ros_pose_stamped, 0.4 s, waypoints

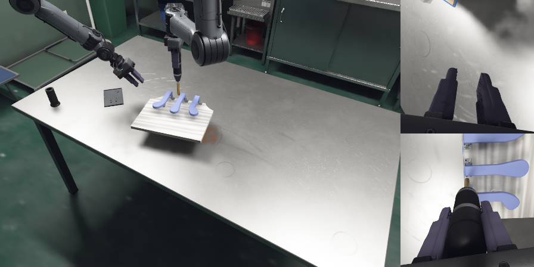R 237 -64 277, 0 1 -100, -97 -25 0, 36. L 255 162 112, 27 -54 -80, -29 74 -60, 28. Base. Camera -762 -586 900, 68 28 -68, 39 -92 1
right_pose: {position: {x: 0.2368, y: -0.0638, z: 0.2770}, orientation: {x: -0.792, y: 0.611, z: 0.005, w: 0.003}}
right_gripper: {position: 0.0360}
left_pose: {position: {x: 0.2554, y: 0.1621, z: 0.1117}, orientation: {x: -0.185, y: 0.930, z: -0.307, w: 0.085}}
left_gripper: {position: 0.0276}
base: {forward: 0.0000, left: 0.0000, turn_left: 0.000}

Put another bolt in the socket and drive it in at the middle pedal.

right_pose: {position: {x: 0.2368, y: -0.0638, z: 0.2780}, orientation: {x: -0.792, y: 0.611, z: 0.005, w: 0.003}}
right_gripper: {position: 0.0000}
left_pose: {position: {x: 0.2283, y: 0.2293, z: 0.0899}, orientation: {x: -0.480, y: 0.857, z: -0.176, w: -0.056}}
